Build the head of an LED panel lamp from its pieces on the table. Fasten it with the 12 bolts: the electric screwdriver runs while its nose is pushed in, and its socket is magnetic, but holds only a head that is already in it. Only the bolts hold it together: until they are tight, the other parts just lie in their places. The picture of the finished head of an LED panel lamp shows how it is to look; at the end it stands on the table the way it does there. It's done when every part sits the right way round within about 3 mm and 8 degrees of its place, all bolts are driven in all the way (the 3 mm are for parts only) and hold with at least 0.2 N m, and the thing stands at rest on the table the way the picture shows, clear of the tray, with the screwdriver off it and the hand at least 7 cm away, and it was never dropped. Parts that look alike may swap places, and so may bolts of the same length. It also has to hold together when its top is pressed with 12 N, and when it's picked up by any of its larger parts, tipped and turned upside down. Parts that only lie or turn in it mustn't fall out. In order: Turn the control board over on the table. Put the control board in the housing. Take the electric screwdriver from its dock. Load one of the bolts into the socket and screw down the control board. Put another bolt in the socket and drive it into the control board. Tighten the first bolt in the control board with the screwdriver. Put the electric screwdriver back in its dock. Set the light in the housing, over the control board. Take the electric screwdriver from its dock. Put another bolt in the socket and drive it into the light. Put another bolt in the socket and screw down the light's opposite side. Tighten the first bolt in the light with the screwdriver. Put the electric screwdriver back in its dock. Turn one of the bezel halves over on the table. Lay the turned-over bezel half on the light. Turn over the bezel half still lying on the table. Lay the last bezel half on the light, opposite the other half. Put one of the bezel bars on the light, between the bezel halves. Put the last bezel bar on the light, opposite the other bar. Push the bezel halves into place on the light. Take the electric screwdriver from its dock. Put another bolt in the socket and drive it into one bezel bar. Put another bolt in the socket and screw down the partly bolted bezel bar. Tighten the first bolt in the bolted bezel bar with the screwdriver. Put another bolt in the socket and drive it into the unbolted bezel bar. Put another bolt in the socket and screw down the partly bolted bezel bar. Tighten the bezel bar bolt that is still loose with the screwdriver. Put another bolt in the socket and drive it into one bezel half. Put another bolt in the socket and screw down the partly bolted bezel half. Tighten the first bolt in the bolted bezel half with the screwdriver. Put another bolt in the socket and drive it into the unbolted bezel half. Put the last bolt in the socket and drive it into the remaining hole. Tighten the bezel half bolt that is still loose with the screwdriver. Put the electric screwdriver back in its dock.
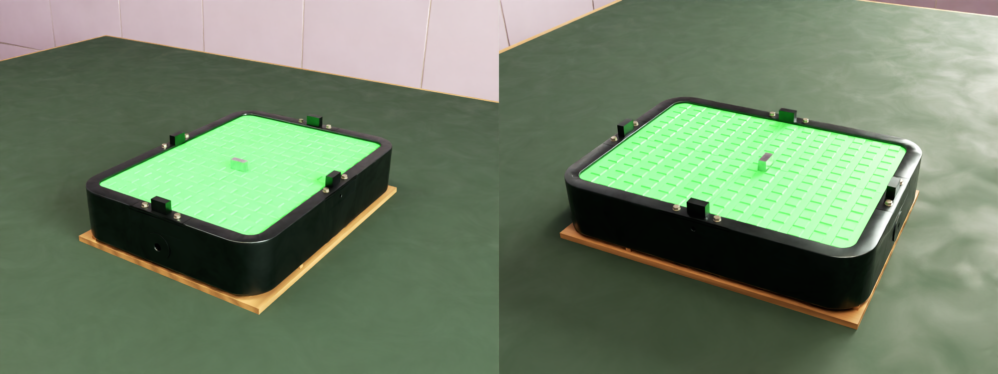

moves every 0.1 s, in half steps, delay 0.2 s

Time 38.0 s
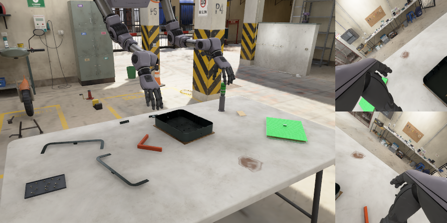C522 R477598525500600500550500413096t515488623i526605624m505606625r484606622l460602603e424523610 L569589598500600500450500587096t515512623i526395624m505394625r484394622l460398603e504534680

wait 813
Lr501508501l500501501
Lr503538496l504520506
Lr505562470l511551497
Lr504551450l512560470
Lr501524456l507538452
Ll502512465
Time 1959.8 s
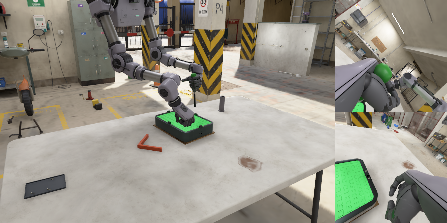C522 R510630529487594532591524467001t515535608i522558610m505544574r489540566l473538560e432558568 L519587594426495433433516573000t515478623i519472614m505457576r489461574l474464572e475562680

R440506450503534515500 L493484502495504497500
R441508455503534515500 L495484505495504497500
R440508459501534515500 L495484505493504496500
R442508459501534513500 L495484505493504496500
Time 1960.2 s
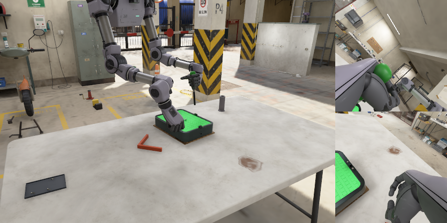C522 R497631519486592538577534446001t515535608i522558610m505544574r489540566l473538560e424559564 L518584595424493436436521574000t515478623i519472614m505457576r489461574l474464572e475562680

R444506458502534511500 L495484505493504496500
R442508457501536513500 L495484505493504496500
R443506462499536512500 L495486505493504496500
R445506464500536510500 L495484505493504496500
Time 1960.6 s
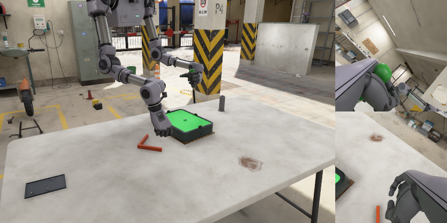C522 R485633510488590542557541429001t515535608i522558610m505544574r489540566l473538560e417559560 L517581596422491438438527574000t515478623i519472614m505457576r489461574l474464572e475562680

R446506466500534510500 L493484504493504496500
R445506464500536510500 L495484505493504496500
R444506468500536510500 L495484505493504496500
R445506470500536510500 L495482505493504496500
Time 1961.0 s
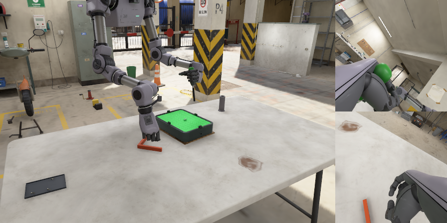C522 R473634503493589545533545417001t515535608i522558610m505544574r489540566l473538560e411559557 L515578598420489441441532574000t515478623i519472614m505457576r489461574l474464572e475562681

R446508475498536510500 L493484504493504496500
R448508477498536510500 L495484505493506496500
R447510481498536508500 L495484505493506496500
R447510481498536508500 L495482503493504494500
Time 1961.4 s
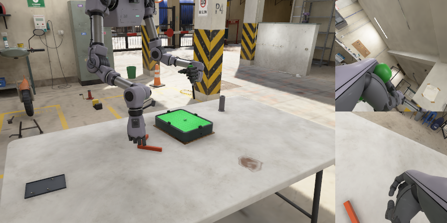C522 R461636498499589546506545411001t515535608i522558610m505544574r489540566l473538560e405558554 L514574599418487445444538574000t515478623i519472614m505457576r489461574l474464572e475562681

R446512485498536510500 L493482504491504494500
R446510487498536510500 L493482504491504496500
R447508491498536510500 L493482504493504496500
R448508494498536510500 L493482504493504496500
